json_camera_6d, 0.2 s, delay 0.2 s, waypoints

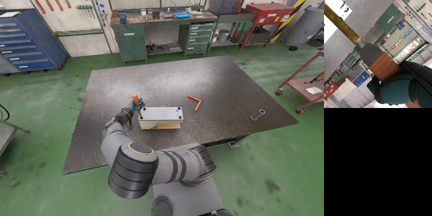R -93 -37 629, 91 -28 31, -41 -71 57, 0, tips 30 55 85, 17 30 59, 5 29 59. Base. Camera 1544, 0 -59 -80
{"arm": {"position": [-0.093, -0.037, 0.629], "rotation": [-0.055, 0.646, 0.762, -0.414, -0.709, 0.571], "gripper": 0.000, "thumb": [0.030, 0.055, 0.085], "index": [0.017, 0.030, 0.059], "middle": [0.005, 0.029, 0.059]}, "base": [0.000, 0.000, 0.000]}

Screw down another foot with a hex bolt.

{"arm": {"position": [-0.093, -0.036, 0.629], "rotation": [-0.048, 0.645, 0.762, -0.414, -0.708, 0.573], "gripper": 0.000, "thumb": [0.028, 0.058, 0.083], "index": [0.018, 0.038, 0.046], "middle": [0.005, 0.039, 0.047]}, "base": [0.000, 0.000, 0.000]}
